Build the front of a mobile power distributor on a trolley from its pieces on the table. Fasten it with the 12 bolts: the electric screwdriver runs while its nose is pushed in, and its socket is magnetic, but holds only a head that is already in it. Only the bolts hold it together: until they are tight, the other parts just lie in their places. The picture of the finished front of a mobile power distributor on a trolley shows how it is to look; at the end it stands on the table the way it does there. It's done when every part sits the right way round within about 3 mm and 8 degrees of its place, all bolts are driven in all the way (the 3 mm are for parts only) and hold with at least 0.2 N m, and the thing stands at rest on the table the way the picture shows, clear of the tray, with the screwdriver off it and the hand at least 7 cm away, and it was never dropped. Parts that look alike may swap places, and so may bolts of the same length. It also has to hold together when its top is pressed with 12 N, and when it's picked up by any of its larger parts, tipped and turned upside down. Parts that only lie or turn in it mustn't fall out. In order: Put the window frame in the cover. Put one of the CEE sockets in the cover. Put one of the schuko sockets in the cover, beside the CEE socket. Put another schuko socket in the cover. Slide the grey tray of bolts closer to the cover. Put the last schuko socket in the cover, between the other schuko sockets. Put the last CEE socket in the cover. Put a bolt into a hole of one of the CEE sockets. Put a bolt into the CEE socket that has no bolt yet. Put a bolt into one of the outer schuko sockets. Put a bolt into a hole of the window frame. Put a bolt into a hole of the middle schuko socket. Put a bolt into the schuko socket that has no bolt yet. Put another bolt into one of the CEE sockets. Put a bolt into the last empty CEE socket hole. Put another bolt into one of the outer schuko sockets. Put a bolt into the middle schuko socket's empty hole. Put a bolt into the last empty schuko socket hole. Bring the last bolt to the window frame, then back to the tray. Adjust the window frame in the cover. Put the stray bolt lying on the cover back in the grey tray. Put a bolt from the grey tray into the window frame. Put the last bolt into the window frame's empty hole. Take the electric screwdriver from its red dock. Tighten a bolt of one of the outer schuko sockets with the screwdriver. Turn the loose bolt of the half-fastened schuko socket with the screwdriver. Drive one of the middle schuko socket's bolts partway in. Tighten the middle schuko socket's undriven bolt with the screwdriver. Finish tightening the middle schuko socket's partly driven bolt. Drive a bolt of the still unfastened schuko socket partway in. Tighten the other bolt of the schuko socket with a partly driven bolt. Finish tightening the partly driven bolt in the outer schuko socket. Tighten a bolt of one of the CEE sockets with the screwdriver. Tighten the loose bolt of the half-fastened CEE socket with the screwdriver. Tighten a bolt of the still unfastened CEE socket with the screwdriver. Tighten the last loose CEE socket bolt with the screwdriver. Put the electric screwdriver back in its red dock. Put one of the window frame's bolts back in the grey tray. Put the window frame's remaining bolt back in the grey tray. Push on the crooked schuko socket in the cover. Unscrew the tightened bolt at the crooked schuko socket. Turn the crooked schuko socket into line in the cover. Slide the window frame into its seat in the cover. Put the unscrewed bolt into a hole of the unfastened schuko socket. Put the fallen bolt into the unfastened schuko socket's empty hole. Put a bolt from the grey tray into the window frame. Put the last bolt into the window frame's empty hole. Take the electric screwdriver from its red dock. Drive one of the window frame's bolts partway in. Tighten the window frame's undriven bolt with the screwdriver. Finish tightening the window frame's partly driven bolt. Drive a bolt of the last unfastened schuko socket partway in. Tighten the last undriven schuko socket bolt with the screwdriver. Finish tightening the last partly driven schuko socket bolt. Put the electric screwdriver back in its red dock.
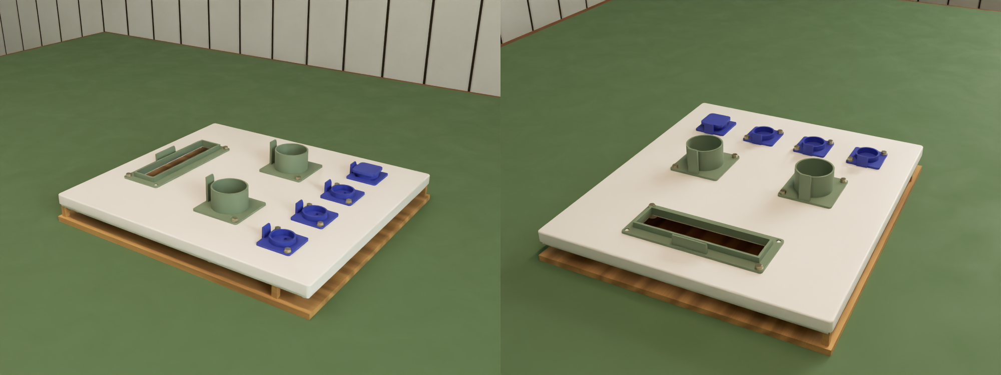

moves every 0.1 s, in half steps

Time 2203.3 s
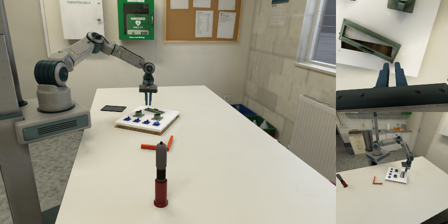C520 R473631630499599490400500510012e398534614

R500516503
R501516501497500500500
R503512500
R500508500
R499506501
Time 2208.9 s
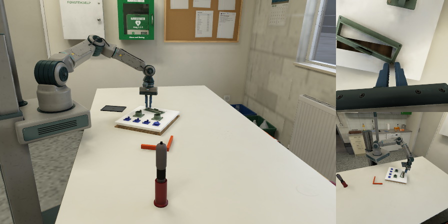C520 R473635631499599487400500510012e399538615

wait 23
R500498500
hold
R500496500
hold
R499494501
R499494501
R499492501
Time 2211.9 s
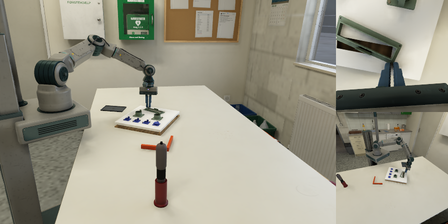C520 R473635631499599487400500510006e398537615

hold
R501498499
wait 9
R500500500
hold
hold
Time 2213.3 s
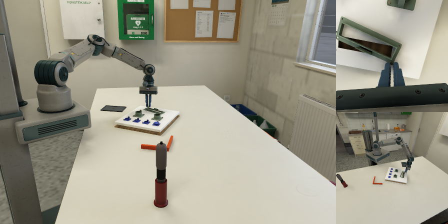C520 R473634631499599487400500510006e398537615

hold
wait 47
R500500500503500500500
R499498499508500500500
R499498499513500499500
R499496499516500499500
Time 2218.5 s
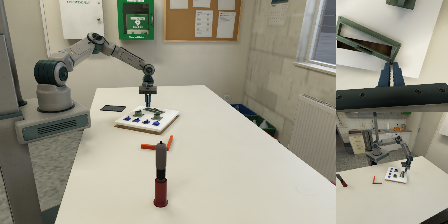C520 R472634631499600492400500510006e398534614

R500498500517500498500
R500500500518500499500e503478492
R501500499517500501500
R503498500516500499500
R503496500514500498500
